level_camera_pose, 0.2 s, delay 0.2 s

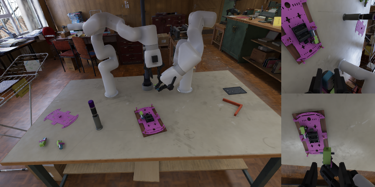R 58 416 836, 7 98 -20, 99 -4 16, 36. L 80 475 770, -70 71 10, -71 -70 5, 19. Camera 724, -4 55 83, 100 8 0
R515604459507598480599496516036 L520619443430571510429430505019

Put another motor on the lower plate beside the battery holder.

R514606458508598480599495515036 L520619443430571510429430505000
